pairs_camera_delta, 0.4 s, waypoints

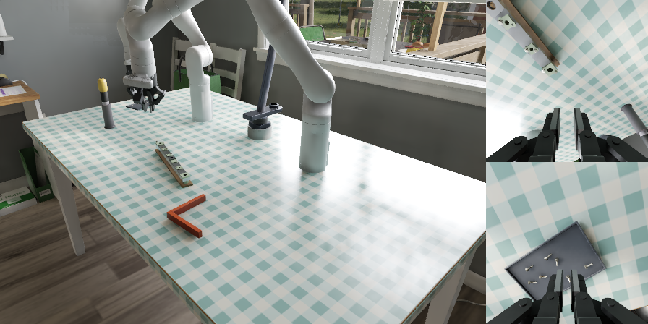R -534 -364 1855, 1 90 44, -93 17 -32, 8. L -329 -196 1274, -11 63 77, -99 -16 -1, 15. Camera 1339, -1 -90 -44

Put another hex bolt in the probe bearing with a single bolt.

R: position x=-4 y=-1 z=+10 rotation rx=+0.0 ry=-0.1 rz=+0.4 grip=+1 | L: position x=+0 y=+0 z=+0
